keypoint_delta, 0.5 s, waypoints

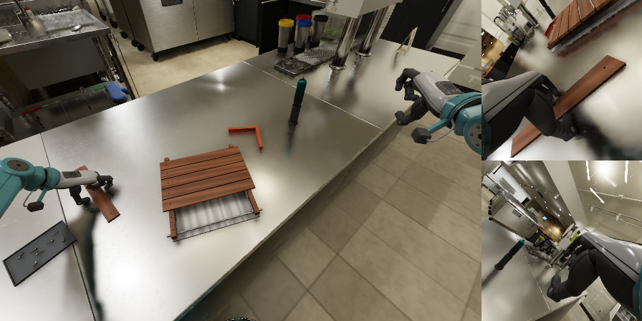R 379 275 438, 0 77 64, 1 -64 77, 30, tips 16 16 107, 16 78 108, 6 43 74. L -483 594 376, 1 100 0, -69 1 -72, 30, tips 16 -16 107, 16 -78 108, 6 -44 74. Base. Head 0 48. Camera 591, 0 74 67, 100 0 0

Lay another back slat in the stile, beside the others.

R500500500500497504500503497t500500500i500500500m500500500 L500502500504500505496501496t500495500i500505500m500500499 B500500500
